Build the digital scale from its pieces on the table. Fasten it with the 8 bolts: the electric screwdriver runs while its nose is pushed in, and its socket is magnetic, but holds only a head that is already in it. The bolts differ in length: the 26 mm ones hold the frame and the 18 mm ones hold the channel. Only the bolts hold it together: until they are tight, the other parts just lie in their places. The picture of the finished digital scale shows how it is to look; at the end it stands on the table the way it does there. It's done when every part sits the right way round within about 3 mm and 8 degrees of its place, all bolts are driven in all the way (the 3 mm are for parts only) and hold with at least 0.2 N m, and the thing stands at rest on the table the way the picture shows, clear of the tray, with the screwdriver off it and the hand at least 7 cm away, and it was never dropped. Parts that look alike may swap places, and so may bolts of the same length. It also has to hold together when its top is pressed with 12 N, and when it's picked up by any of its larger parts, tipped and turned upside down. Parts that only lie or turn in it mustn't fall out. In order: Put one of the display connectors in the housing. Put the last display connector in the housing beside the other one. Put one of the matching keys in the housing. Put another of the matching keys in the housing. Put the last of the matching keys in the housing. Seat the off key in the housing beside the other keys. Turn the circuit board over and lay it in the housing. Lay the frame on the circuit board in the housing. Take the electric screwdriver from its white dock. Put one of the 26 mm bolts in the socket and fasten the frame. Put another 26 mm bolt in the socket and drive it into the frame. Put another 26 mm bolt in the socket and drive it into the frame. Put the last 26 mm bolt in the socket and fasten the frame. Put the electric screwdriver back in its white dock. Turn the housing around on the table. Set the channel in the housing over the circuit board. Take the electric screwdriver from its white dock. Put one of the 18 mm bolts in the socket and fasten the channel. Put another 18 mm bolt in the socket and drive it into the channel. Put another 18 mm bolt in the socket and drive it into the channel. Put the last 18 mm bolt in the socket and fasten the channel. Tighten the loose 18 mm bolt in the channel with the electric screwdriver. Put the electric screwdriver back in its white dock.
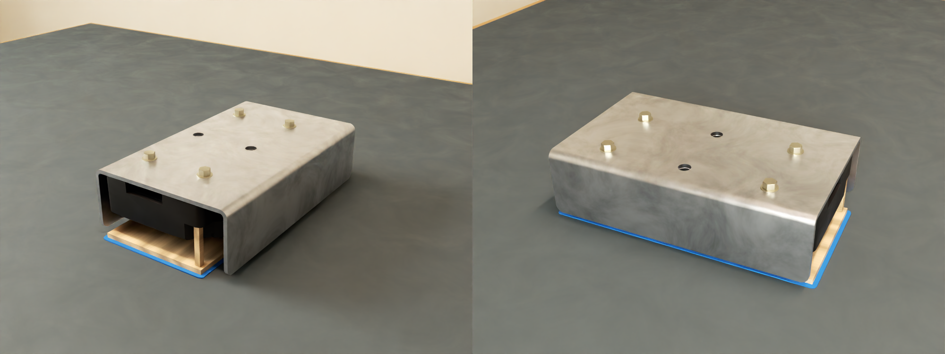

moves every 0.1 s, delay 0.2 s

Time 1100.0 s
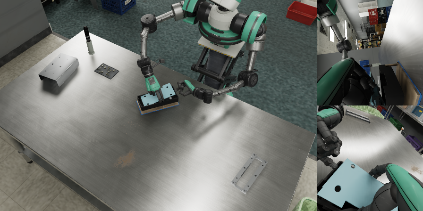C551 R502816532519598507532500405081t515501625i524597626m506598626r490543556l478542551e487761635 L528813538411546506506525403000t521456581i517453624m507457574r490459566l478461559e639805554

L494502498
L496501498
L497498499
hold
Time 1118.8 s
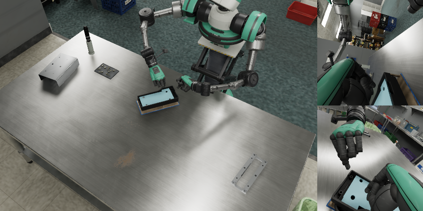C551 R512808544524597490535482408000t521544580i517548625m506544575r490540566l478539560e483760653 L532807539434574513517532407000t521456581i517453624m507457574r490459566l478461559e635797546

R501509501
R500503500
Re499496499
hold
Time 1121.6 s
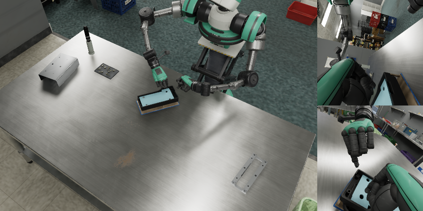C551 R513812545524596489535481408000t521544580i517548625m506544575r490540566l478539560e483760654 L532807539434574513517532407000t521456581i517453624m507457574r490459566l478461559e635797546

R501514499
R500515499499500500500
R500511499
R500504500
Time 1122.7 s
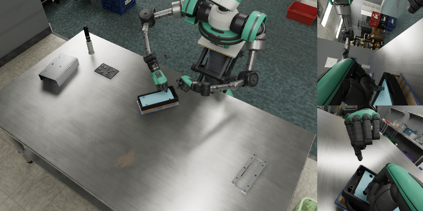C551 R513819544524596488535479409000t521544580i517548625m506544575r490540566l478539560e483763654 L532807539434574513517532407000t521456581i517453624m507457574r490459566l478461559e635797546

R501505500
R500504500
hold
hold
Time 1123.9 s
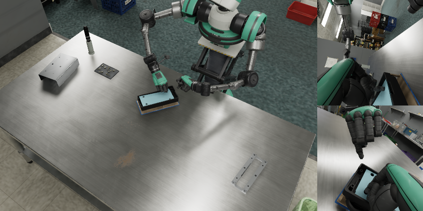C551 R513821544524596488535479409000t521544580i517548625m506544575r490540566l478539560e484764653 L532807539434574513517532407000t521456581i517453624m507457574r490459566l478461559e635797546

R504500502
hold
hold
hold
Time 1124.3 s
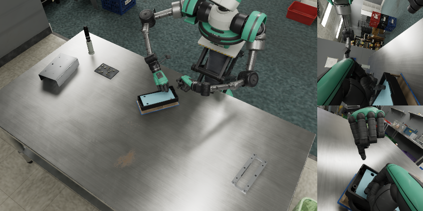C551 R515821545524596488535479409000t521544580i517548625m506544575r490540566l478539560e484764654 L532807539434574513517532407000t521456581i517453624m507457574r490459566l478461559e635797546

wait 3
R500491500
R500480500
R500475500
R501476500
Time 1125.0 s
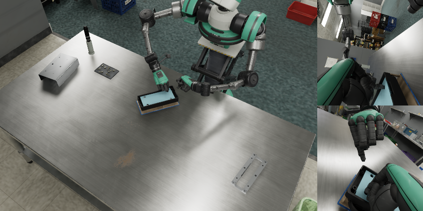C551 R515817545524596488535479409000t521544580i517548625m506544575r490540566l478539560e483763655 L532807539434574513517532407000t521456581i517453624m507457574r490459566l478461559e635797546

R501483500
hold
hold
hold
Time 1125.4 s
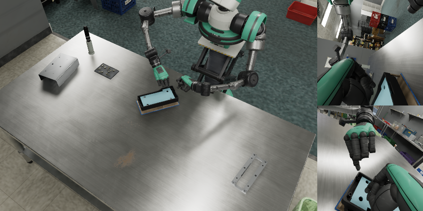C551 R515810545524596488535479409000t521544580i517548625m506544575r490540566l478539560e483761655 L532807539434574513517532407000t521456581i517453624m507457574r490459566l478461559e635797546

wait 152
R500501500
R500506500
R499512500
R499514500
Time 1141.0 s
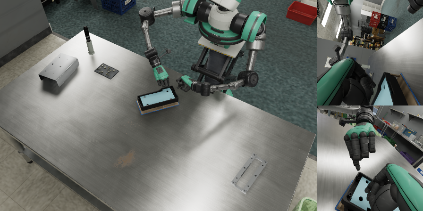C551 R515811545524596488535479409000t521544580i517548625m506544575r490540566l478539560e483761655 L532807539434574513517532407000t521456581i517453624m507457574r490459566l478461559e635797546

R499514500e500502499
R499514500
R500512500499500501500
R500507500
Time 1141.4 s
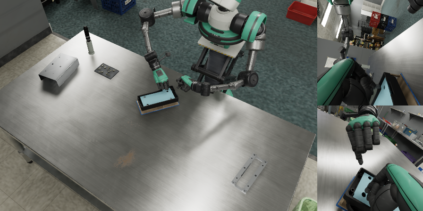C551 R514818545524596488535479409000t521544580i517548625m506544575r490540566l478539560e483763654 L532807539434574513517532407000t521456581i517453624m507457574r490459566l478461559e635797546

R500502500
hold
hold
hold
hold
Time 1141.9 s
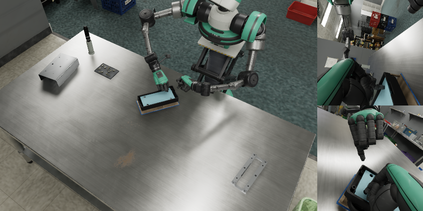C551 R514820545524596487535479409000t521544580i517548625m506544575r490540566l478539560e483764654 L532807539434574513517532407000t521456581i517453624m507457574r490459566l478461559e635797545

hold
R500501500
R500502500
R500503500
R500503500
R500502500
R500501500
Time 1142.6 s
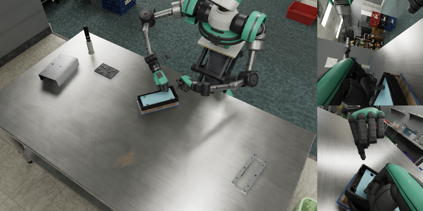C551 R514821545524596487535479409000t521544580i517548625m506544575r490540566l478539560e483764654 L532807539434574513517532407000t521456581i517453624m507457574r490459566l478461559e635797546

R501501500
hold
hold
R500500500
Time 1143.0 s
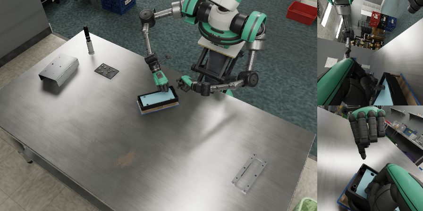C551 R515821545524596487535479409000t521544580i517547624m506544575r490540566l478539560e484764654 L532807539434574513517532407000t521456581i517453624m507457574r490459566l478461559e635797546

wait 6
Ri500502500
hold
Ri500501500
Ri499501501
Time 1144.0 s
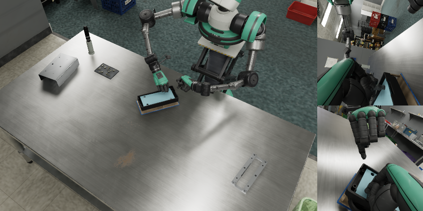C551 R514821545524596487535479409000t521544580i517547624m506544575r490540566l478539560e484764654 L532807539434574513517532407000t521456581i517453624m507457574r490459566l478461559e635797546

Ri499502501
Ri500500501
hold
hold
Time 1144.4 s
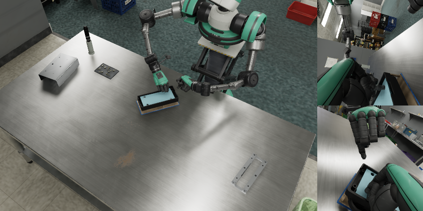C551 R514821545524596487535479409000t521544580i517548624m506544575r490540566l478539560e484764654 L532807539434574513517532407000t521456581i517453624m507457574r490459566l478461559e635797546

Ri499502500
hold
hold
hold
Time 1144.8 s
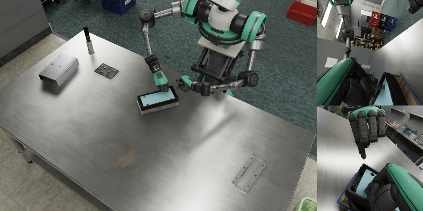C551 R514821545524596487535479409000t521544580i517546624m506544575r490540566l478539560e484764654 L532807539434574513517532407000t521456581i517453624m507457574r490459566l478461559e635797545

Ri499504501
hold
hold
Ri499505501
hold
hold
Ri499505502
Ri499506502
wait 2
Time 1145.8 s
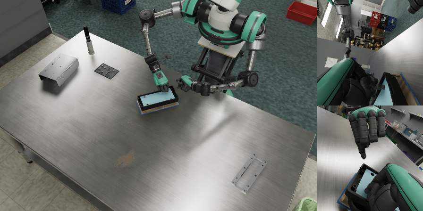C551 R514821545524596487535479409000t521544580i517548625m506544575r490540566l478539560e484764654 L532807539434574513517532407000t521456581i517453624m507457574r490459566l478461559e635797546

Ri499504501
hold
Ri499503501
Ri499505502
hold
Ri499503501
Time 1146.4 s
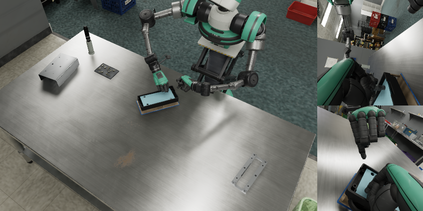C551 R514821545524596487535479409000t521544580i517548625m506544575r490540566l478539560e484764654 L532807539434574513517532407000t521456581i517453624m507457574r490459566l478461559e635797546

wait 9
R501500500
R502500500
hold
hold
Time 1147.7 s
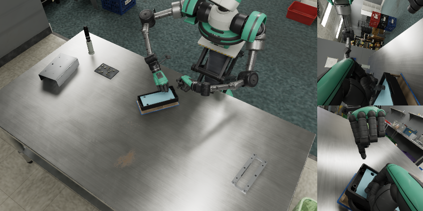C551 R515821545524596487535479409000t521544580i517548625m506544575r490540566l478539560e484764654 L532807539434574513517532407000t521456581i517453624m507457574r490459566l478461559e635797545

hold
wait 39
R501497500
R501493500
R500487500
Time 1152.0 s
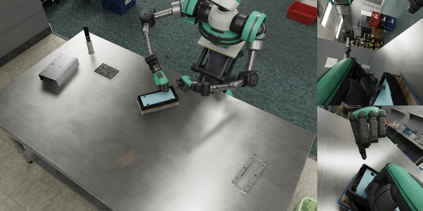C551 R515821545524596487535479409000t521544580i517548625m506544575r490540566l478539560e483764654 L532807539434574513517532407000t521456581i517453624m507457574r490459566l478461559e635797546

R500481500
R500478500i500498499
R500479500i501497499
R500486500
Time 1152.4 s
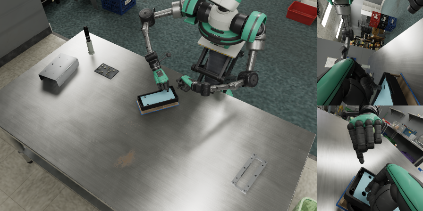C551 R515815545524596487535479409000t521544580i517551626m506544575r490540566l478539560e483762655 L532807539434574513517532407000t521456581i517453624m507457574r490459566l478461559e635797545

Ri500498500
Ri500499500
hold
hold
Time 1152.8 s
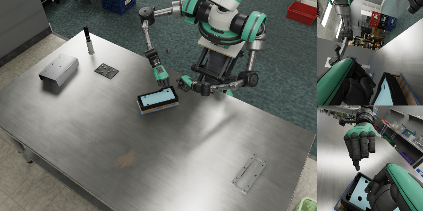C551 R515810545524596487535479409000t521544580i517548625m506544575r490540566l478539560e483761655 L532807539434574513517532407000t521456581i517453624m507457574r490459566l478461559e635797545

R500500500i500501500
hold
hold
Ri500502501
Ri500502501
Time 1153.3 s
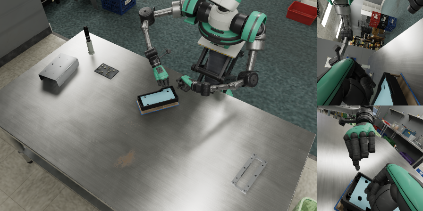C551 R515810545524596487535479409000t521544580i518545624m506544575r490540566l478539560e483761655 L532807539434574513517532407000t521456581i517453624m507457574r490459566l478461559e635797546

hold
Ri499501500
hold
hold
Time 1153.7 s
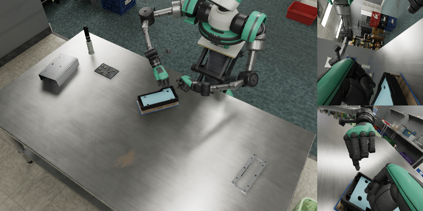C551 R515810545524596487535479409000t521544580i518547624m506544575r490540566l478539560e483761655 L532807539434574513517532407000t521456581i517453624m507457574r490459566l478461559e635797546

hold
Ri500502501
hold
hold
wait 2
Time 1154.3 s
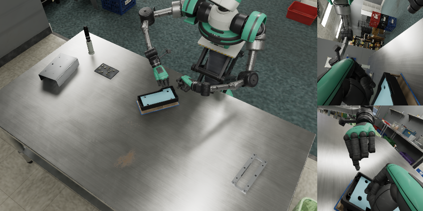C551 R515810545524596487535479409000t521544580i518547624m506544575r490540566l478539560e483761655 L532807539434574513517532407000t521456581i517453624m507457574r490459566l478461559e635797546

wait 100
Le506491491
Le513482482
Le514477479
Le512477481
Le510476482
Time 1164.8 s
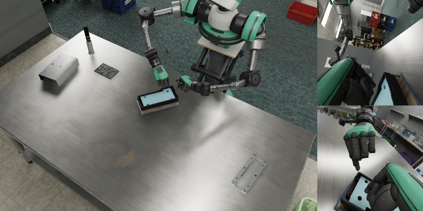C551 R515810545524596487535479409000t521544580i518547624m506544575r490540566l478539560e483761655 L532807539434574513517532407000t521456581i517453624m507457574r490459566l478461559e640791540

Le508475483
Le507475485
Le505475487
Le503475488
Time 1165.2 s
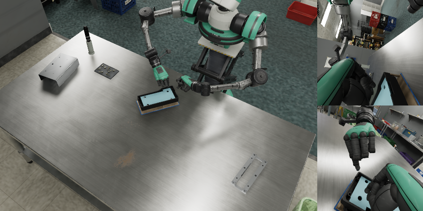C551 R515810545524596487535479409000t521544580i518547624m506544575r490540566l478539560e483761655 L532807539434574513517531407000t521456581i517453624m507457574r490459566l478461559e644780532

Le501474489
Le500477491
hold
hold
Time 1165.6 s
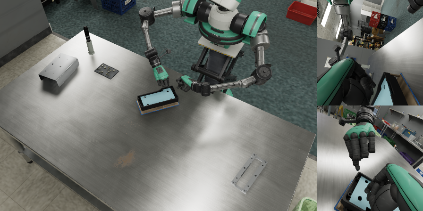C551 R515810545524596487535479409000t521544580i518547624m506544575r490540566l478539560e483761655 L532807539434574513517531407000t521456581i517453624m507457574r490459566l478461559e645769528

hold
hold
hold
hold
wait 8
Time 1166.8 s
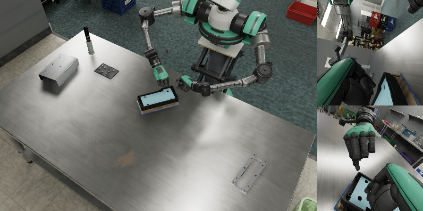C551 R515810545524596487535479409000t521544580i518547624m506544575r490540566l478539560e483761655 L532807539434574513516532407000t521456581i517453624m507457574r490459566l478461559e645768527

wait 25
Lt500500504i499495502m499500502
Lt499504522i500484504m499498516
Lt497524540i500464504m498486536
Lt495548537i505452500m499455546l501500500
Lt496550519i506462497m501442532
Lt498530503i506479496m502454512
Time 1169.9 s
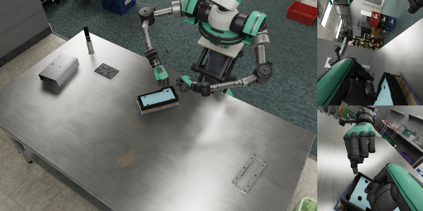C551 R515810545524596487535479409000t521544580i518547624m506544575r490540566l478539560e483761655 L532807539434574513516532407035t517478621i518417629m504441613r490459566l478461559e645768527

Lt499512498i503490497
Lt500505498m500493499
hold
Lt500502499m500499500
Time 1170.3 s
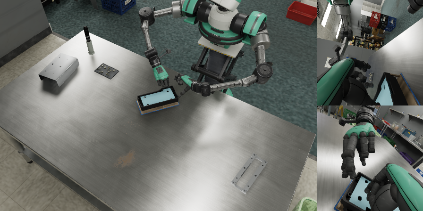C551 R515810545524596487535479409000t521544580i518547624m506544575r490540566l478539560e483761655 L532807539434574513516532407096t515510624i523395625m506395625r490459566l478462559e645768527

R500499500 L500499500
hold
R500498500 L500498500
Re497504500 Le502504495
Re495509501 Le503508493
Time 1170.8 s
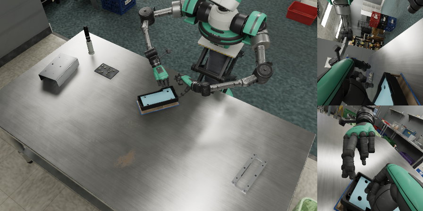C551 R515810545524596487535479409000t521544580i518547624m506544575r490540566l478539560e483761655 L532807539434574513517532407096t515512623i523395625m506394625r490459566l478462559e645768527

Re495512501 Le503511492
R500496499e495511501 Le503509493
Re495513500 L501498501e502512492
Re495515500 Le502514492
